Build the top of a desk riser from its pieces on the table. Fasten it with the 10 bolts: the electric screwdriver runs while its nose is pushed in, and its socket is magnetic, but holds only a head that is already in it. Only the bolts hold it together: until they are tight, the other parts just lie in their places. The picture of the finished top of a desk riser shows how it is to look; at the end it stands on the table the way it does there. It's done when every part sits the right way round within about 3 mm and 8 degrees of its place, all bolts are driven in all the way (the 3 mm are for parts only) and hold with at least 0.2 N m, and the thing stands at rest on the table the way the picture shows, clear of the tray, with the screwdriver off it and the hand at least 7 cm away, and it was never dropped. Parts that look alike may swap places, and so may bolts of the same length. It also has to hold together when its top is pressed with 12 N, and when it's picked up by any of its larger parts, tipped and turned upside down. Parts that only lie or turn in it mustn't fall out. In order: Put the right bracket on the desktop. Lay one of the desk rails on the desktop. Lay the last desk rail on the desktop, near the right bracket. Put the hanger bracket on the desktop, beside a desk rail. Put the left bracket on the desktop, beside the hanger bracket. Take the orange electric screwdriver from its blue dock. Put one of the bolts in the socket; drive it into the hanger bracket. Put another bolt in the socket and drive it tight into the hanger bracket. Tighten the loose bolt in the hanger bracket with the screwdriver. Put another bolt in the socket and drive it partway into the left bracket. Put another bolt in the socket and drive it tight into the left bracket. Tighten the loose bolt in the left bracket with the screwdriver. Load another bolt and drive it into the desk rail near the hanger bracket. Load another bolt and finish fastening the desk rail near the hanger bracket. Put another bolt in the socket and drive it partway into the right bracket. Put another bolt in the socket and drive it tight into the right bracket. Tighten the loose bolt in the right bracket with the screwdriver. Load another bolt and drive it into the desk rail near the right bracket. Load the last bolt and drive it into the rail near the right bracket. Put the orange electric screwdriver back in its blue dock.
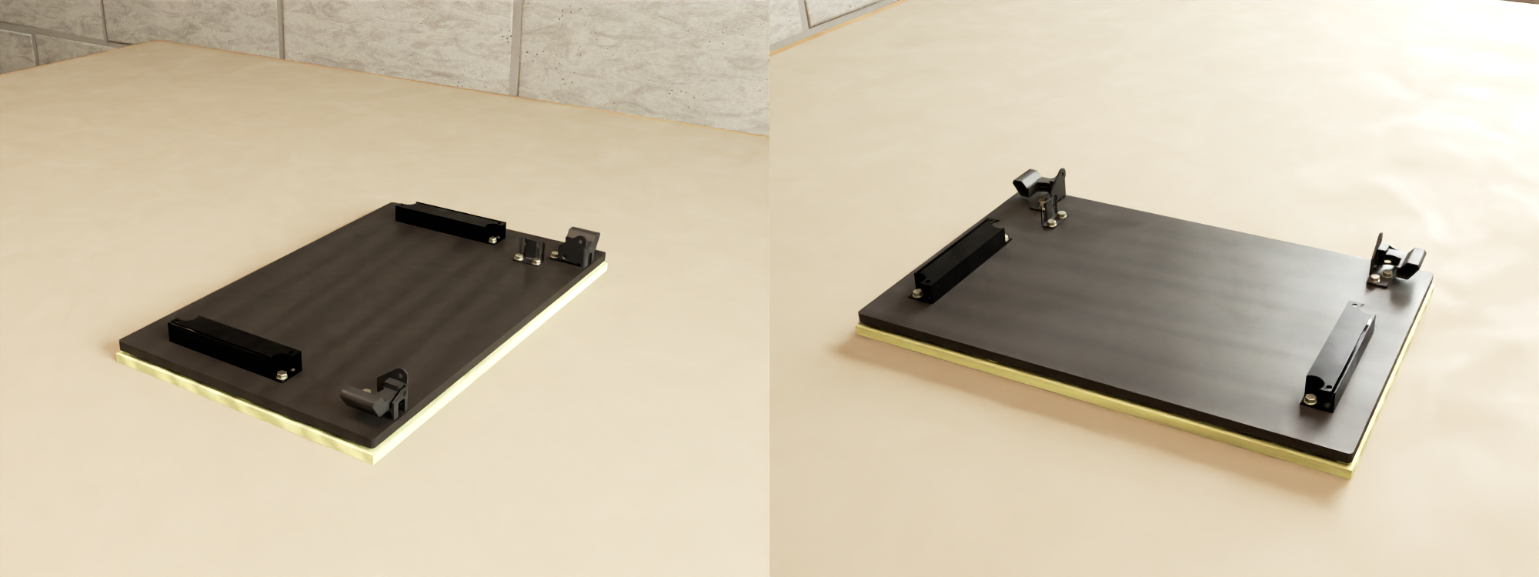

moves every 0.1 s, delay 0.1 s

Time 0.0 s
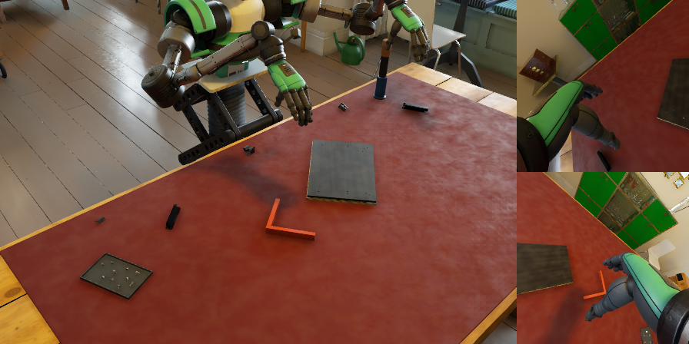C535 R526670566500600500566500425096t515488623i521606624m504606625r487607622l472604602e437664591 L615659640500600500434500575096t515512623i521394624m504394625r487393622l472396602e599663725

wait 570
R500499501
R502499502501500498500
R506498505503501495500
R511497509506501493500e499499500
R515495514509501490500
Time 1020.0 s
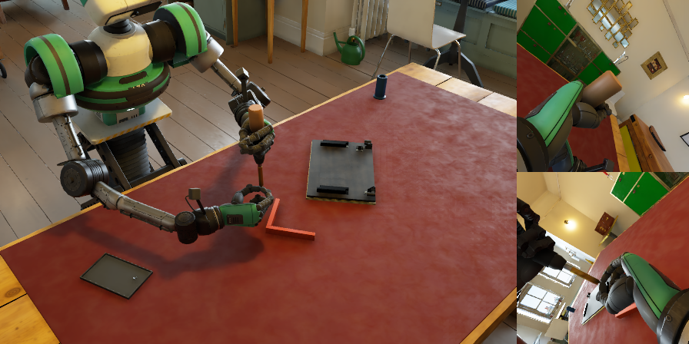C535 R507702522549489586587503451000t518539606i519552608m506544570r490541563l479540557e389702535 L496660506456506410410504544000t515451621i523457623m505454623r491467564l479464565e498698635

hold
hold
hold
hold
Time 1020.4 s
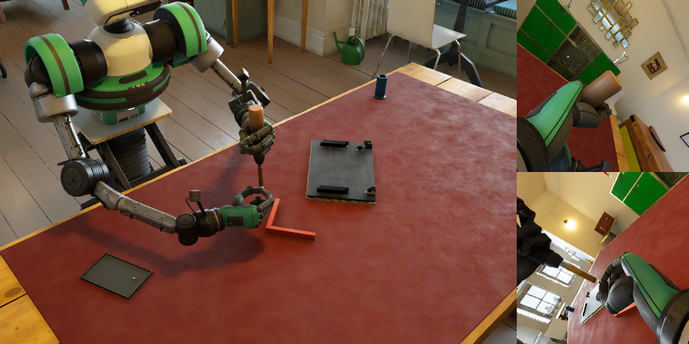C535 R507703523549489586587503451000t518539606i519552608m506544570r490541563l479540557e390702535 L496660506456505410410504544000t515451621i523457623m505454623r491467564l479464565e498698635

R499500500
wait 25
Rt499501499
hold
hold
hold
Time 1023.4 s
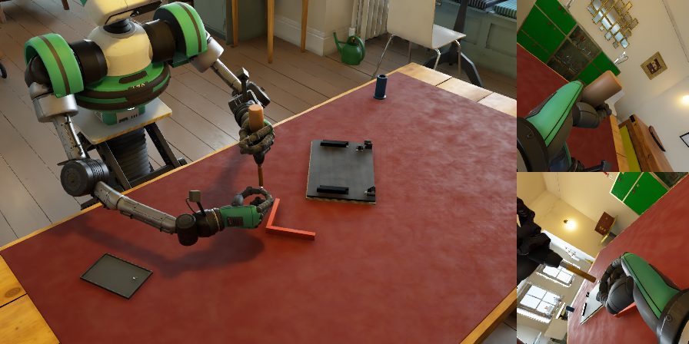C535 R507703523549489586587503451000t517539606i519552608m506544570r490541563l479540557e390702535 L496660506456505410410504544000t515451621i523457623m505454623r491467564l479464565e498698635

hold
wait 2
R500499501501500499500
R500498501502499496500
R500498501503499494500
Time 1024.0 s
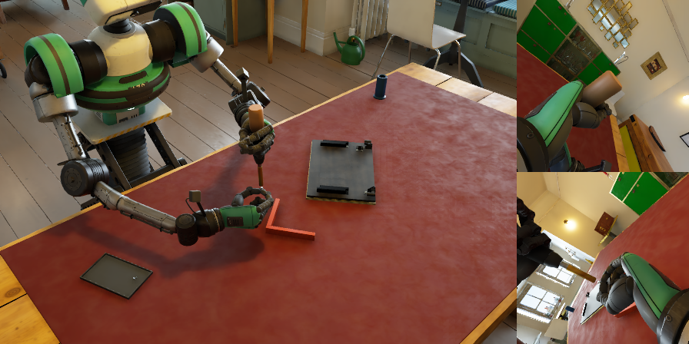C535 R507703523549488586587503451000t517539606i519552608m506544570r490541563l479540557e390702535 L496660506456505410410504544000t515451621i523457623m505454623r491467564l479464565e498698635

R500498500505498493500
R500499500505498492500
R500498500505498492500
R499498500504499494500
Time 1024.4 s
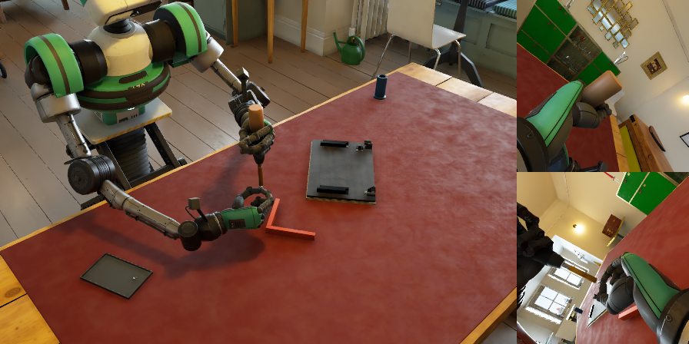C535 R507702523545478587588497453000t517539606i519552608m506544570r490541563l479540557e395701537 L496660506456505410410504544000t515451621i523457623m505454623r491467564l479464565e498698635

R499497500
hold
R500498501
R500498501t501502500
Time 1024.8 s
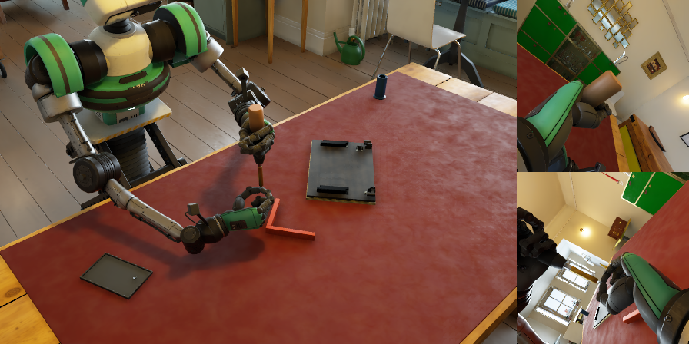C535 R507701522543473586589494454000t517539606i519552608m506544570r490541563l479540557e397700538 L496660506456505410410504544000t515451621i523457623m505454623r491467564l479464565e498698635

hold
R499499500
R499499500
hold
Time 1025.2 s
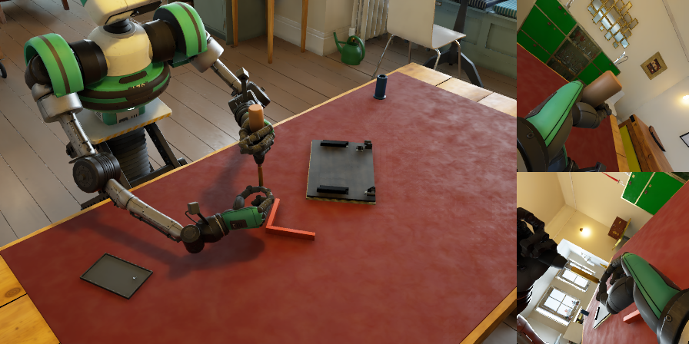C535 R507701523543473586589494454000t517539606i519552608m506544570r490541563l479540557e397701538 L496660506456505410410504544000t515451621i523457623m505454623r491467564l479464565e498698635

R500498500
Rt500501499
R499498500
hold
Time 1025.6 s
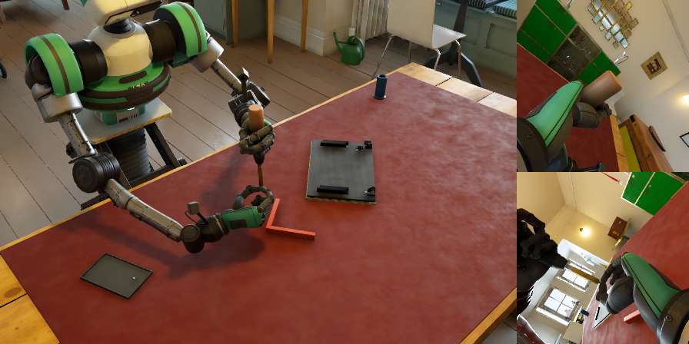C535 R507701523543473586589494454000t517539606i519552608m506544570r490541563l479540557e397701538 L496660506456506410410504544000t515451621i523457623m505454623r491467564l479464565e498698635

hold
hold
R500501501 L499499501501500499500
R500504501
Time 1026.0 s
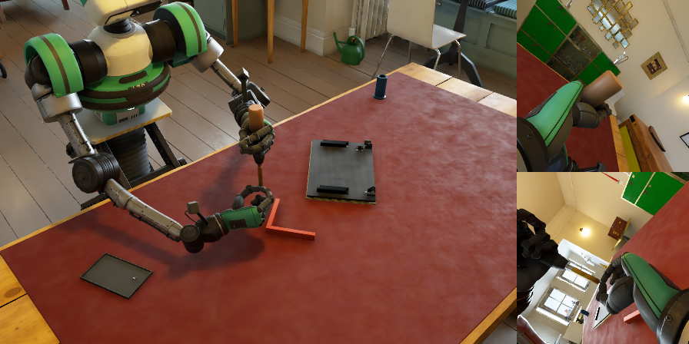C535 R506701522543473586589494454000t517539606i519552608m506544570r490541563l479540557e396701538 L496660506456505410410504544000t515451621i523457623m505454623r491467564l479464565e498698635

R500506500
R500505500 L500499500
R500503500
R500501501t500501500
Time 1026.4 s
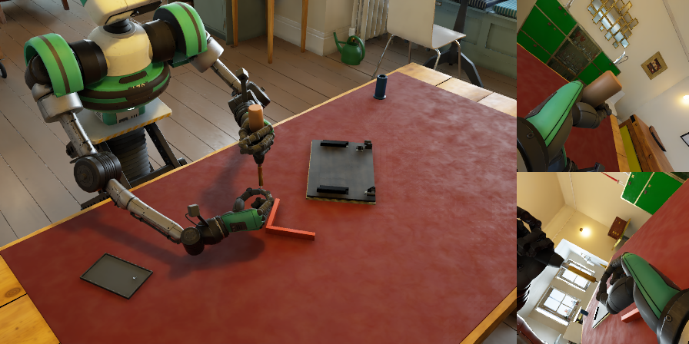C535 R507703523543473586589494454000t517539606i519551607m506544570r490541563l479540557e398700539 L496660506456506410410504544000t515451621i523457623m505454623r491467564l479464565e498698635

hold
hold
hold
hold
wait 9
